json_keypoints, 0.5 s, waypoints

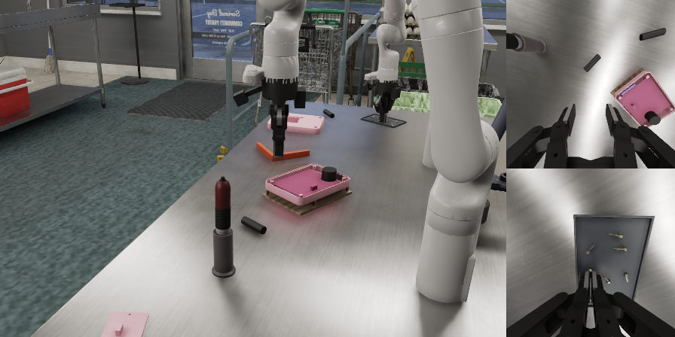R 261 -698 28, -1 0 -100, -43 -90 0, 2. L 419 224 217, 0 0 -100, 28 -96 0, 46. Camera 152 1186 579, 29 -87 -39, -95 -32 0
{"right": {"points": [262.6, -698.1, 148.2, 266.0, -688.3, 28.1, 256.7, -707.8, 28.2]}, "left": {"points": [419.7, 223.4, 336.5, 428.6, 191.9, 216.5, 410.4, 255.2, 216.6]}}

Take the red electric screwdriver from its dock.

{"right": {"points": [262.7, -697.9, 147.2, 265.8, -688.9, 27.2, 257.1, -706.9, 27.3]}, "left": {"points": [457.3, 364.0, 371.1, 446.0, 328.3, 251.0, 469.3, 400.1, 251.2]}}
